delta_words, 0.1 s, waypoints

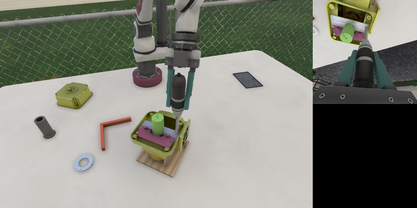R 45 305 353, -11 91 -40, 96 -2 -29, 36. Camera 561, -2 65 76, 100 4 0

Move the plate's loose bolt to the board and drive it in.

R left 1 up 4 tipaway 0 close 36
